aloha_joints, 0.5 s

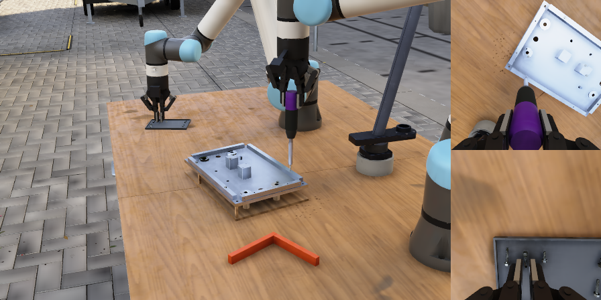R joints -36 16 123 142 90 -105, 530 -591 794, 3 -2 -100, -94 34 -4, 8. L joints 41 -12 114 103 89 86, 268 55 1015, -1 -2 -100, 71 -71 1, 31. Camera 708 1235 1393, -21 -90 -38, -97 24 -4
[0.715, -0.207, 1.996, 1.792, 1.550, 1.503, 0.36, -0.622, 0.288, 2.151, 2.470, 1.566, -1.840, 0.09]

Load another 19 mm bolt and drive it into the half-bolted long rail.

[0.714, -0.206, 2.010, 1.808, 1.550, 1.501, 0.00, -0.621, 0.300, 2.155, 2.485, 1.566, -1.840, 0.11]
